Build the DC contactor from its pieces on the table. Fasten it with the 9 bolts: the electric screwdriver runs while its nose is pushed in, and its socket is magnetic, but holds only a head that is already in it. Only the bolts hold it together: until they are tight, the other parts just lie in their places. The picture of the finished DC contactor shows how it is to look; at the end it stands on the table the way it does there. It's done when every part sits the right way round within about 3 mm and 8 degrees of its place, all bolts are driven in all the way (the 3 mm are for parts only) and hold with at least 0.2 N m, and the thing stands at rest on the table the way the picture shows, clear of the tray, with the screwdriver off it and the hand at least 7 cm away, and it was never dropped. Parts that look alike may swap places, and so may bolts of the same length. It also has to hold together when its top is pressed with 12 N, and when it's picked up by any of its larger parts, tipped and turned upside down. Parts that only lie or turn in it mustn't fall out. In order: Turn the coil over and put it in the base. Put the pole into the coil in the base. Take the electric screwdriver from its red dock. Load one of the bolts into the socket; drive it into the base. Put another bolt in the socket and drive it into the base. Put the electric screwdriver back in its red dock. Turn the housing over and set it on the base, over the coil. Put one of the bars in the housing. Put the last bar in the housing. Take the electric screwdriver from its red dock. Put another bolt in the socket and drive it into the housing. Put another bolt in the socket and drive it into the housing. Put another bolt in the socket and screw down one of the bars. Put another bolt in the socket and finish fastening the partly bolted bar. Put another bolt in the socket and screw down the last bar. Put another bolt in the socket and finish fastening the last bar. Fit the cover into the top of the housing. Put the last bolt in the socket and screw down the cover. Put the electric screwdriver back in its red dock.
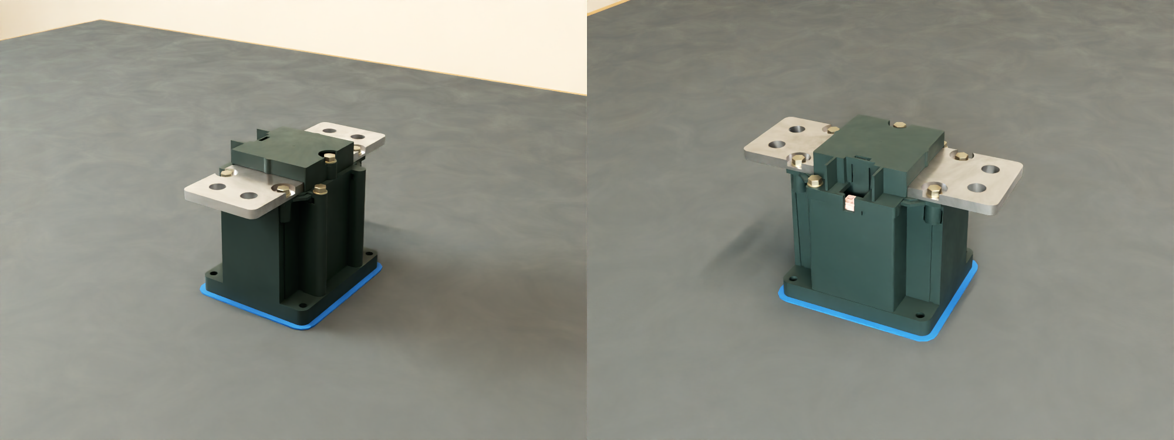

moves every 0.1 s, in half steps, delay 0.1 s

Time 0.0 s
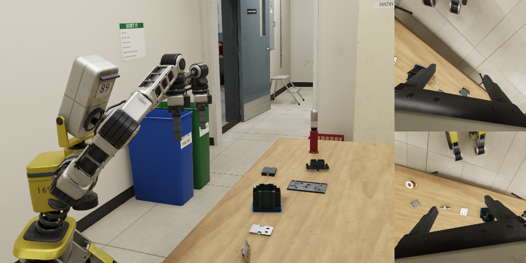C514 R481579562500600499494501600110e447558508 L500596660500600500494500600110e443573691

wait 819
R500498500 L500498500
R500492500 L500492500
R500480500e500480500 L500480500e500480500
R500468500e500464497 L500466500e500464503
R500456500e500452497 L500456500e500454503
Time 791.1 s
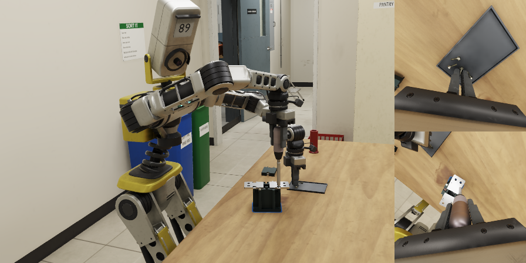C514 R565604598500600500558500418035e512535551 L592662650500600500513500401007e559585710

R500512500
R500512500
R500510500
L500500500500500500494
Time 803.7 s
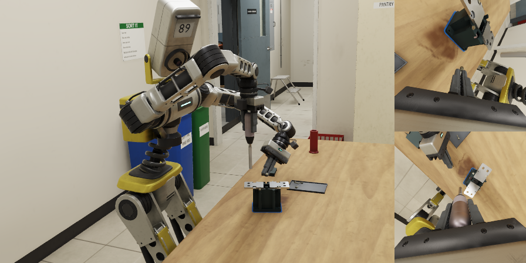C514 R542594622500600500558500418035e508524560 L559645639448567447422437497003e549586725

R473498530 L459490488449532492500
R475498529 L459492488448528491500
R478500523 L459492488445526490500
R484502518 L461490487444524489500
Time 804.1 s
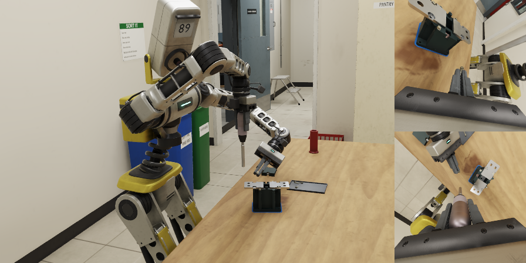C514 R537594628500600500558500418035e508522564 L550643636439549438422449536003e546588726

R488504514 L462490488444522486500
R488504514 L461492490444520486500
R490504509 L459492488444516486500
R496504504 L455492487447512486500
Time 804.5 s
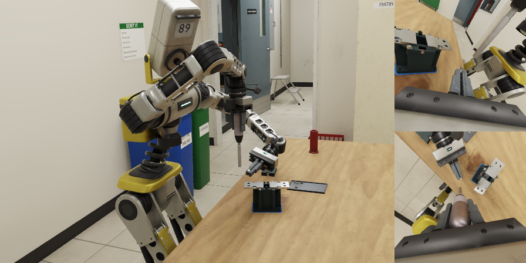C514 R534596631500600500558500418035e508522567 L541641634432528432426477564003e544594726

R500504500 L460496485459508488500
R500506500 L469500487476504495500
L482500492490502498500
hold
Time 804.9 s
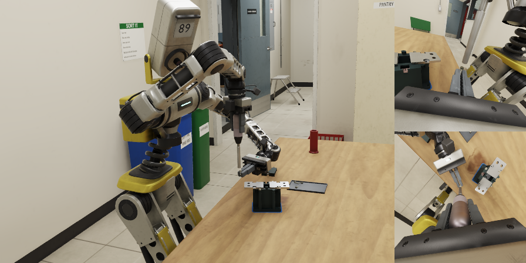C514 R534597632500600500558500418035e508522567 L534640631430515430429499570003e541599725

hold
L500500500
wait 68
R500502500
R500506500
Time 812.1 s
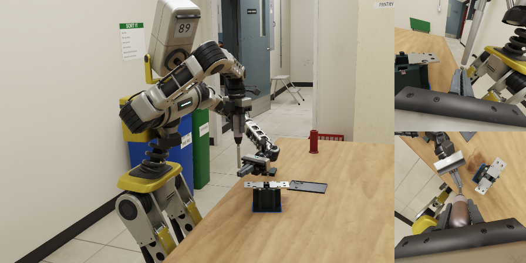C514 R534597632500600500558500418035e508522567 L534640631430515430429500571003e540599725

R500510500
R500508500
R500508500
R499506499
